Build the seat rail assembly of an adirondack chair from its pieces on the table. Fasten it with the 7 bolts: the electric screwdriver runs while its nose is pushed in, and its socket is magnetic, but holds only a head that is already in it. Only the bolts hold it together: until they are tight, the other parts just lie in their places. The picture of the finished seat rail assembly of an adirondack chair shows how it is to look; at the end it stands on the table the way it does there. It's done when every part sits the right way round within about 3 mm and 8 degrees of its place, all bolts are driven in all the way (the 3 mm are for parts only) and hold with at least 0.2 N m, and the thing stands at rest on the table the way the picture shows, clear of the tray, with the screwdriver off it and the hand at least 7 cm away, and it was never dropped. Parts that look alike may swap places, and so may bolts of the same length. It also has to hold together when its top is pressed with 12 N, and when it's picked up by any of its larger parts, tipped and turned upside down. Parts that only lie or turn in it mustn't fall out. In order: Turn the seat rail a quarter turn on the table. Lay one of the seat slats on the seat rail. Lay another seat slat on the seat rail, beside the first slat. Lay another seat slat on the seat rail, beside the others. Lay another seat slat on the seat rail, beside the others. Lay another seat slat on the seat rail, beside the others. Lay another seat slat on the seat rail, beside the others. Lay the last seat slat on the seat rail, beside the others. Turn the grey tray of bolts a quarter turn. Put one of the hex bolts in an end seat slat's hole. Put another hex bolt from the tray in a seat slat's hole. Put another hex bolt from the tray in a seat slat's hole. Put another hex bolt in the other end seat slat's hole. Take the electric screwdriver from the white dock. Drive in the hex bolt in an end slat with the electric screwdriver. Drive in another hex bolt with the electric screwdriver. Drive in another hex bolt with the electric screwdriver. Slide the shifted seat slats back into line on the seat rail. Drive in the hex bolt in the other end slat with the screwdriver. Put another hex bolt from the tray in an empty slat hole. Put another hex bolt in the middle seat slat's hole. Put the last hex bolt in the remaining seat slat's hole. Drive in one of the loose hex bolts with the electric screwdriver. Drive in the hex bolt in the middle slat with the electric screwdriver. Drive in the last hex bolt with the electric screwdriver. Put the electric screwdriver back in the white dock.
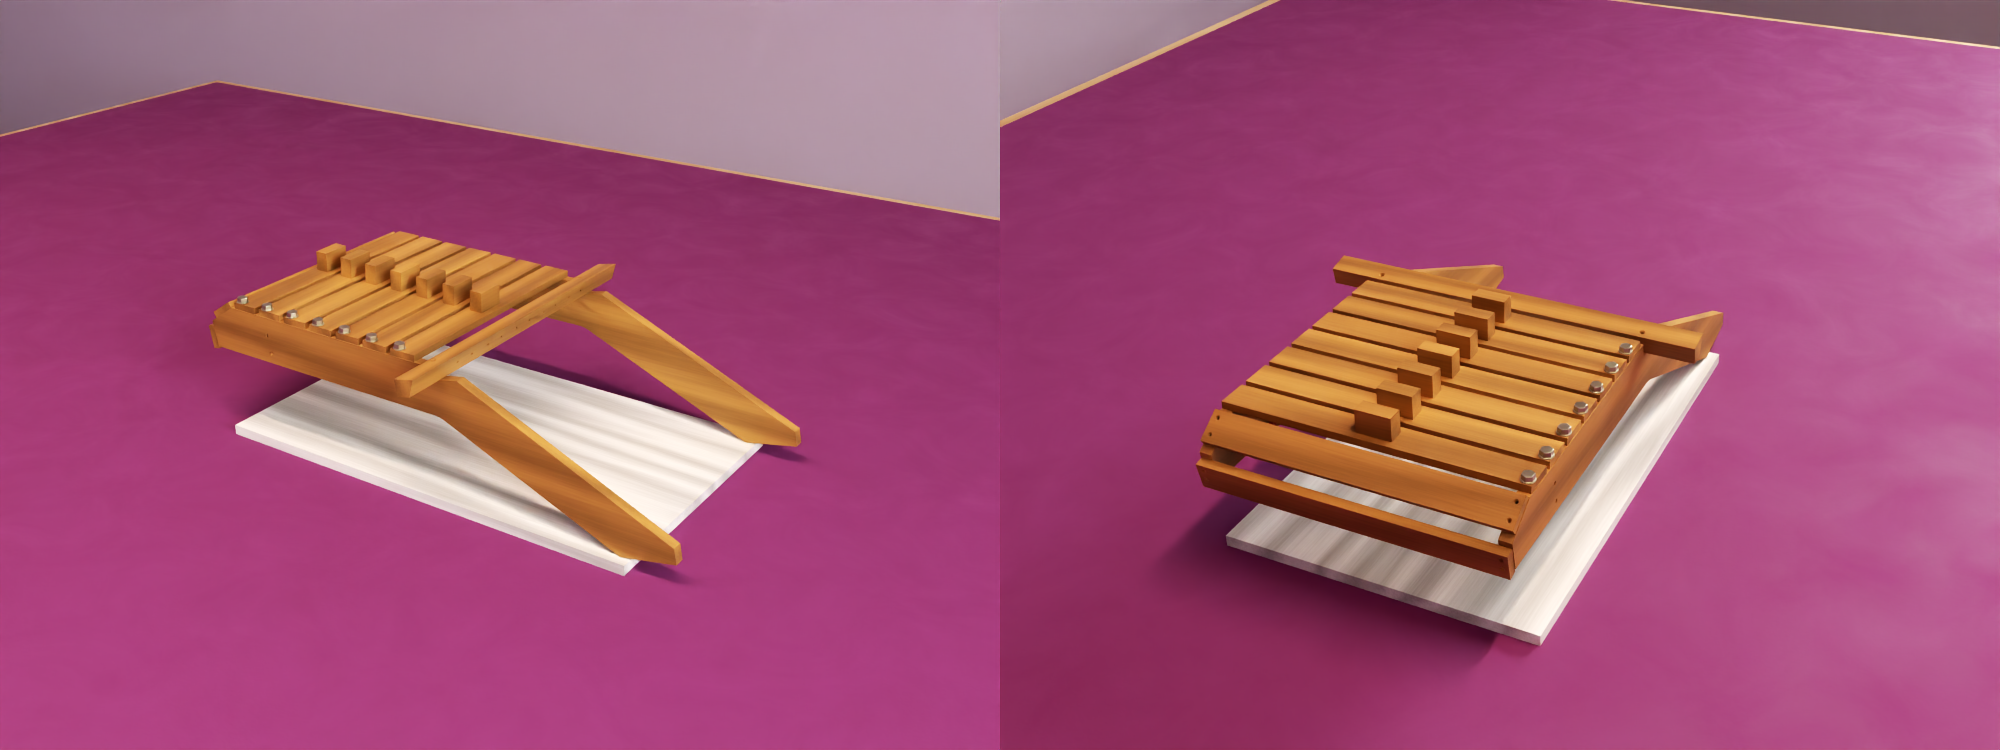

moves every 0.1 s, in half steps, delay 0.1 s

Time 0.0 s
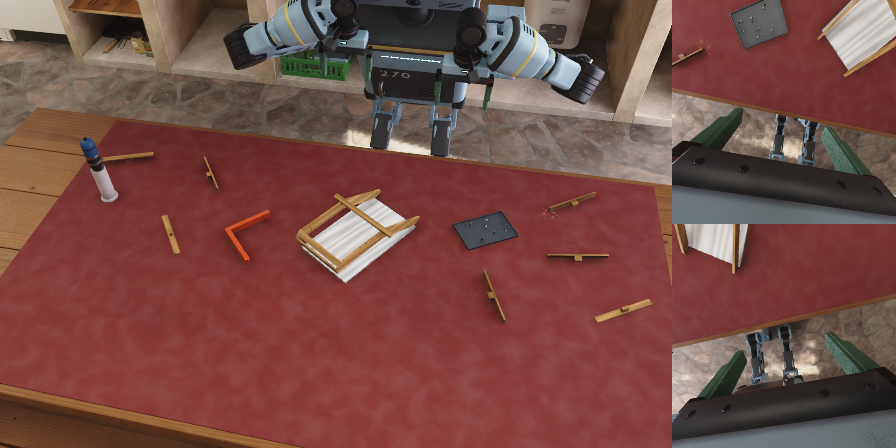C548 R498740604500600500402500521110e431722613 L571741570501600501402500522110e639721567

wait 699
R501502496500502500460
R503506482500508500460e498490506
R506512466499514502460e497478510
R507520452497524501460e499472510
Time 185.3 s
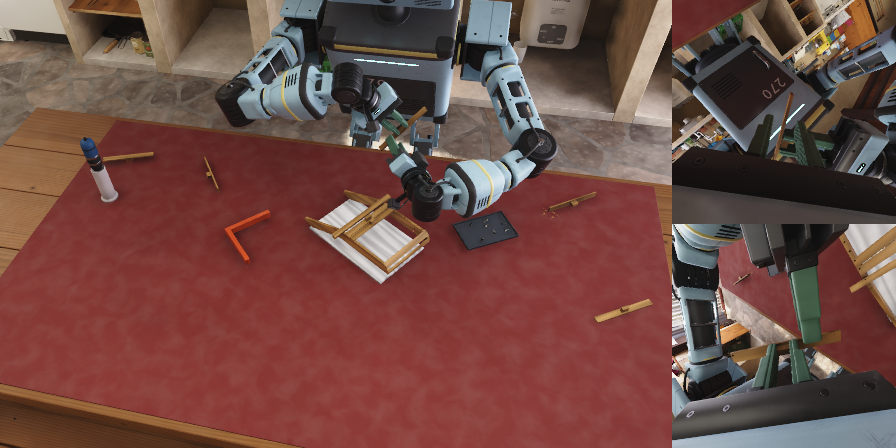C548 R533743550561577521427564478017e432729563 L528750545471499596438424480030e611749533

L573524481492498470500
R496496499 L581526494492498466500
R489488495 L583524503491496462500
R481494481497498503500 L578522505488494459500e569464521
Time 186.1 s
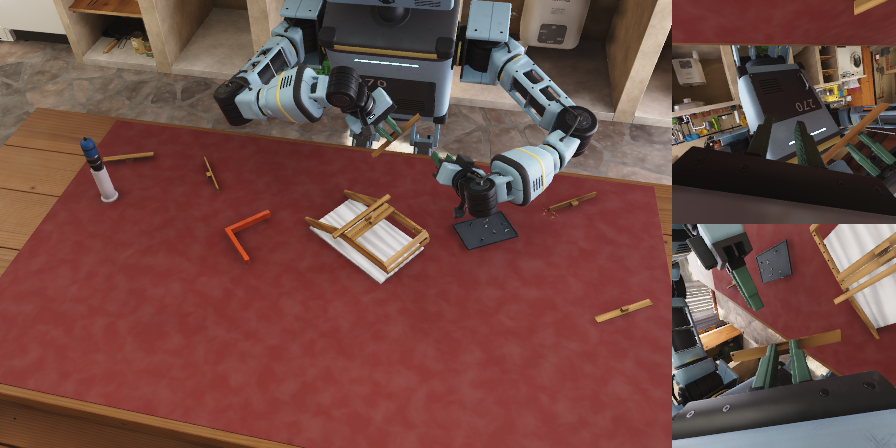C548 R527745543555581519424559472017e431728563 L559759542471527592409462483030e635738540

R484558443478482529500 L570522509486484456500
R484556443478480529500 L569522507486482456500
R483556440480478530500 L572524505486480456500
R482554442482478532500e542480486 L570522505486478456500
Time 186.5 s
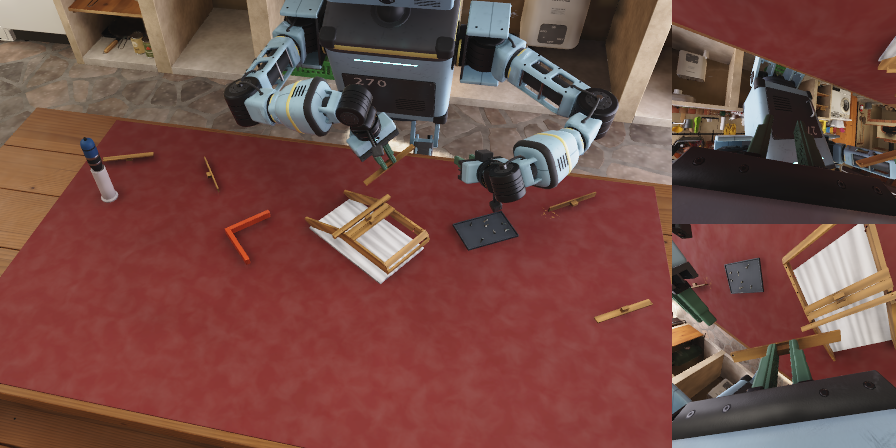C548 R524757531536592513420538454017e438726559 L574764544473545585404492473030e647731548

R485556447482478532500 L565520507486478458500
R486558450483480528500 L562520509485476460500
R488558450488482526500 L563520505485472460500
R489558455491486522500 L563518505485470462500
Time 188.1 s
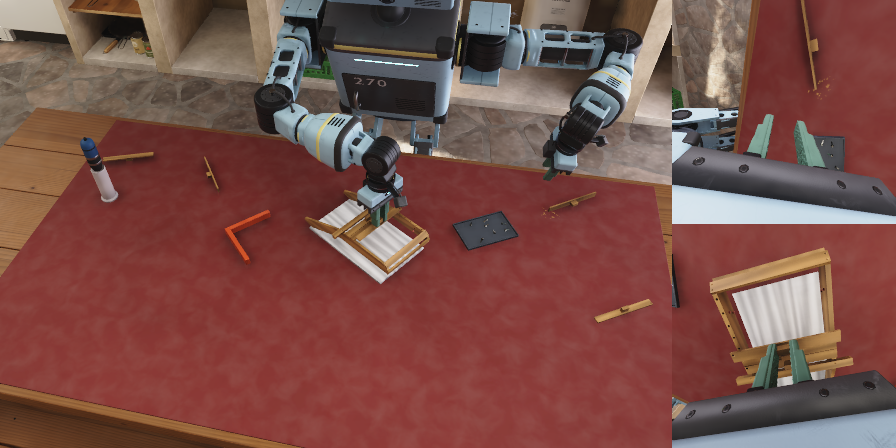C548 R518785511500600500428500431017e455729555 L632781549490596528492527404030e675724602

L577522507481466486500
L579524508481466488500e497502570
L577526507482468490500
L569530507483472493500
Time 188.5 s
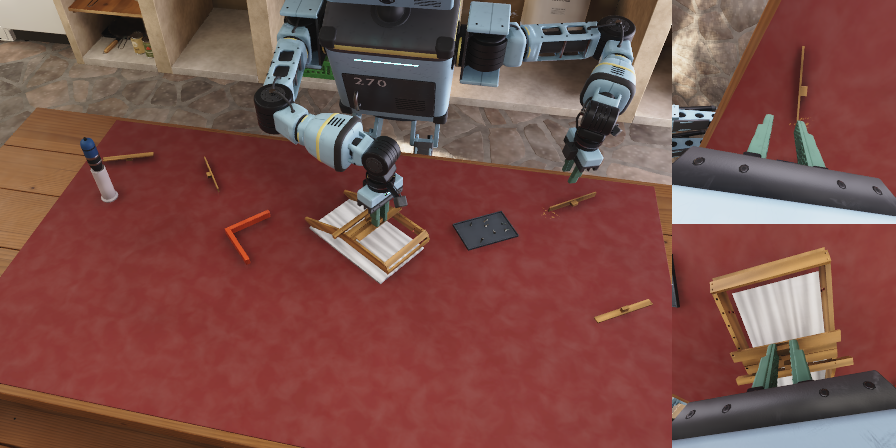C548 R518785511500600500428500431017e455728555 L648786551495599512521512403030e675724618

R499506502 L556534509487478494500
L539532504490486497500
L516534501e498506506
L504528499
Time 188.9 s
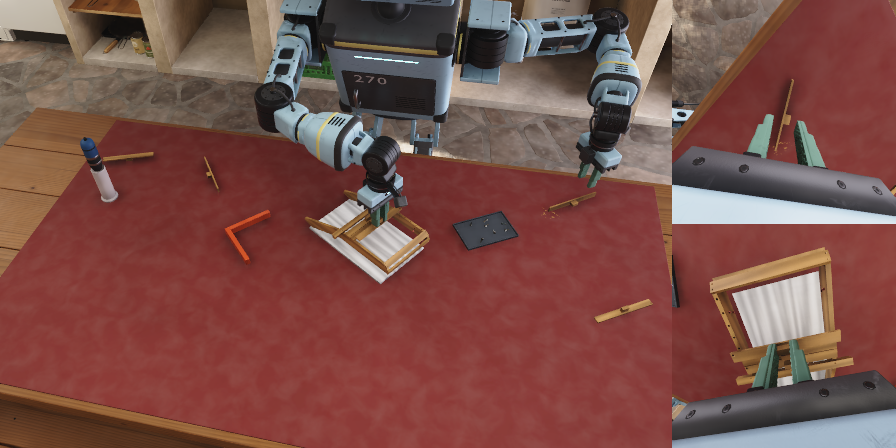C548 R518785511500600500428500431017e455728555 L661793552498600501537502407030e674724626

hold
hold
hold
hold
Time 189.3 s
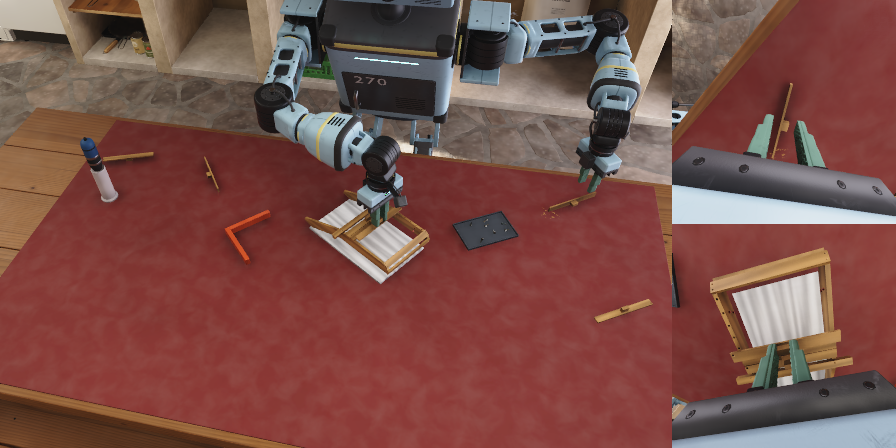C548 R518785511500600500428500431017e455728555 L661797552498600501538501407030e674724626

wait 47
R500504500
R500512500
R499514502
R499508502
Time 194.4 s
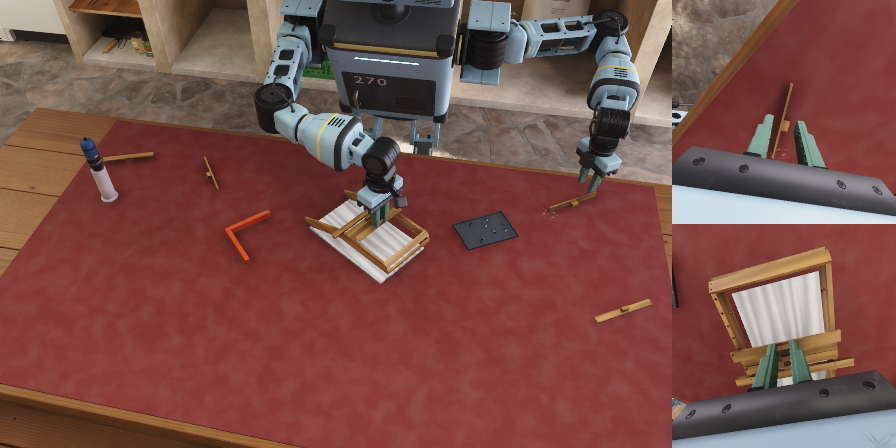C548 R518786511500600500428500431017e455729555 L661797552498600501538501407030e674724626

R500502500
hold
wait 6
R500504500
R498508499
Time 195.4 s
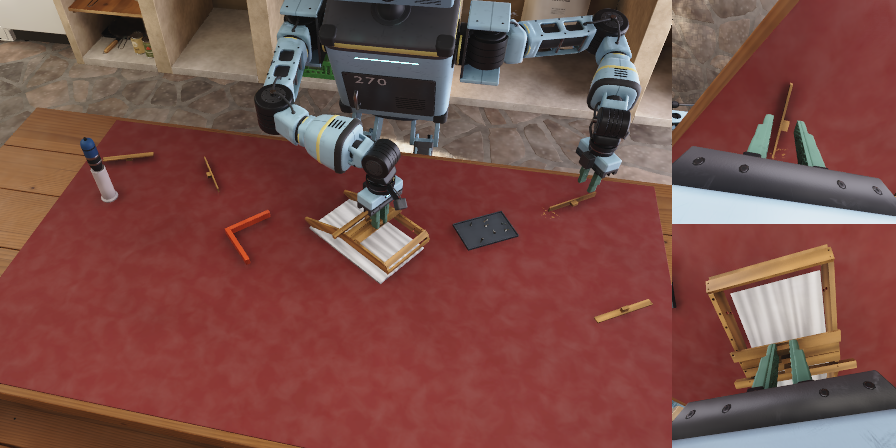C548 R518787511500600500428500431017e455730555 L661797552498600501538501407030e674724626

R498510499
R498510499
hold
hold
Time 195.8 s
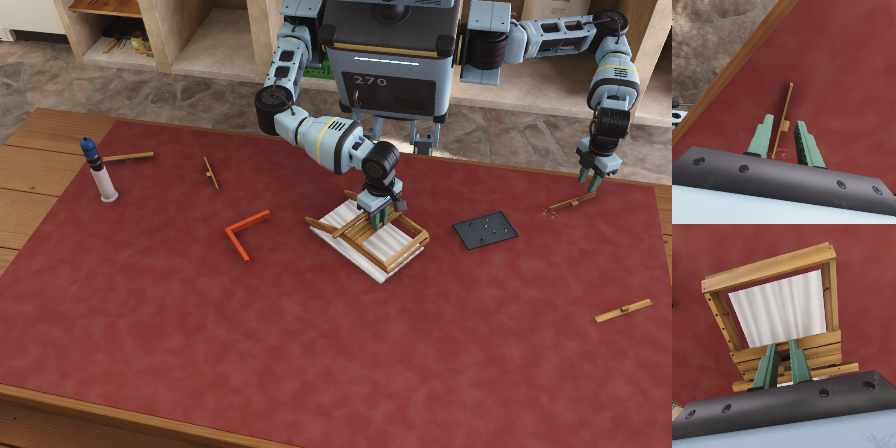C548 R518789511500600500428500431017e455730555 L661797552498600501538501407030e674724626

R500500500500498500500
R500500500500498500514
R500500500500500500508
hold
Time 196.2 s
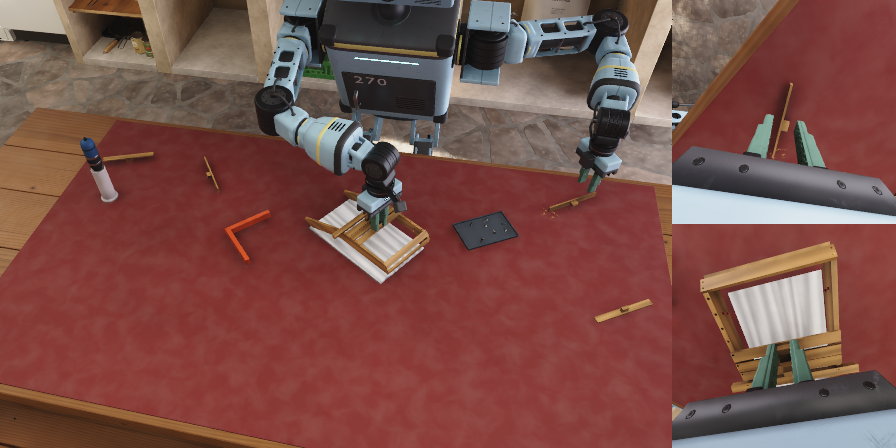C548 R518789511500600500428500430025e455731555 L661797552498600501538501407030e674724626

hold
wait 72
L500504500
R500490500 L504516501501500498500
R500480500 L508528502499500496500
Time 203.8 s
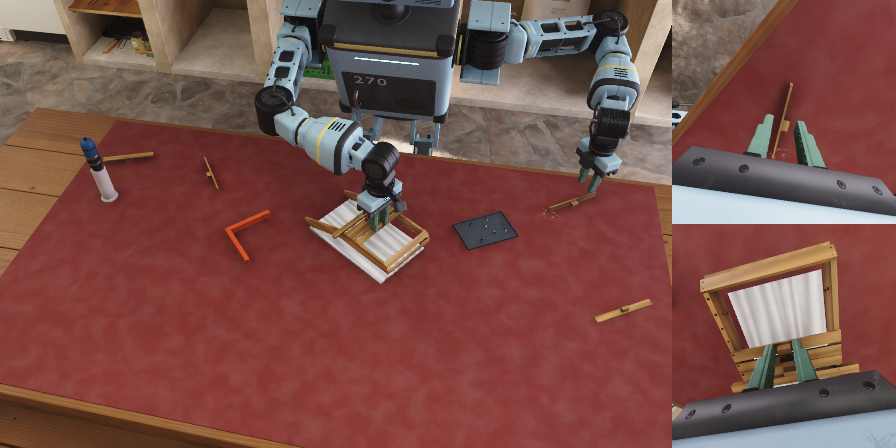C548 R518789511500600500428500430025e455731555 L661797552498600501538501407030e674724626

R500470500 L508538502
R500464500 L506542500499500497500
R501466498 L504534499e501508490
R500472500 L503524499
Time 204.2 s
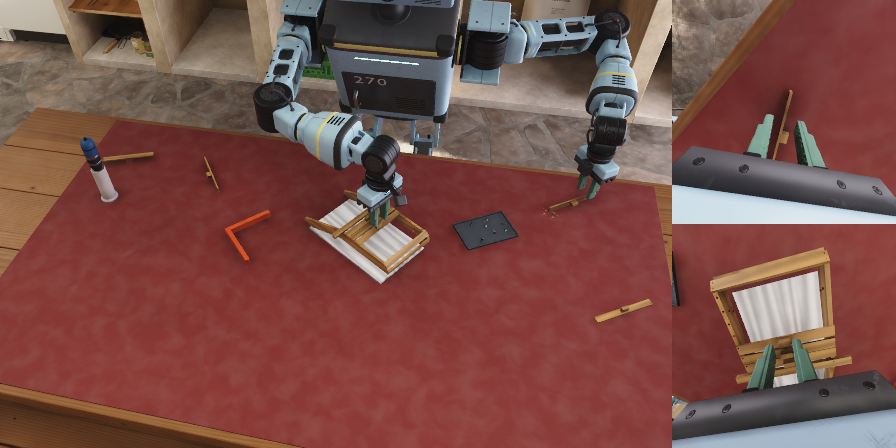C548 R518783511500600500428500430025e454728555 L663805552500600500538500407030e674724624

R500484500 L502518501500500500500
L501516503
L500510500
hold
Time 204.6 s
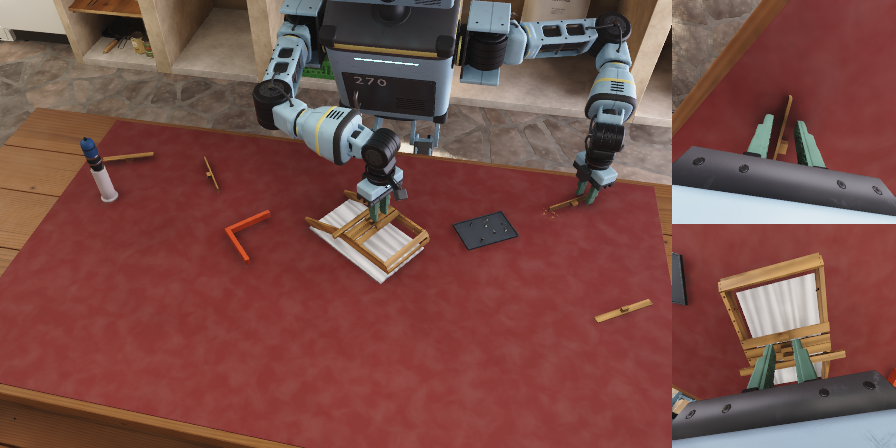C548 R518780511500600500428500430025e454726555 L663809552501600500538500407030e674725623

hold
L500500500500500500470
hold
hold
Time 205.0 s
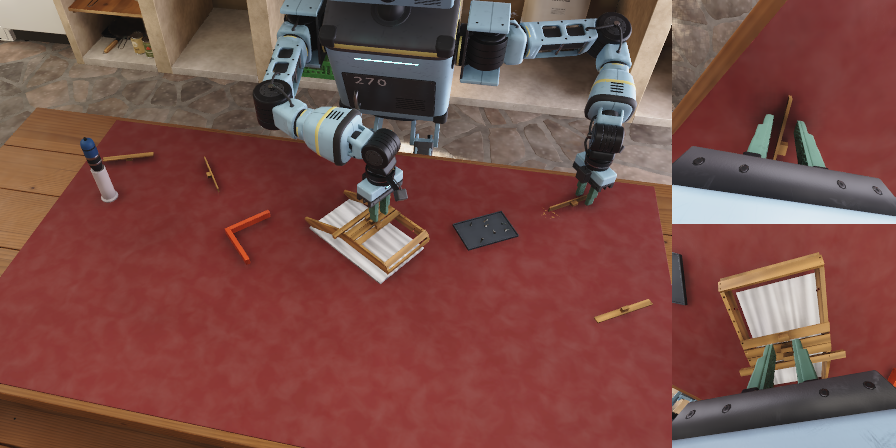C548 R518780511500600500428500430025e454726555 L663810552501600500538500407027e674725623

hold
hold
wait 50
R502494507501500498505 L500492500
R502484520502500494500 L502478501
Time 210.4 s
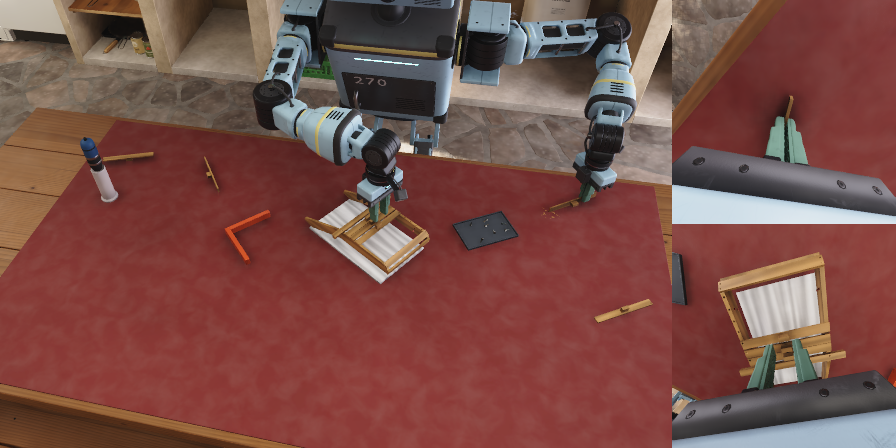C548 R518780511500600500428500430025e454726555 L663810552501600500538500407002e674725623

R503472537504498487500 L491462501502504501500
R505462552507498477500 L468450501505510504500e498500506
R506458561510498468500e436512518 L446452500508516507500
R507454565512496462500 L425462498511524512500e504504474
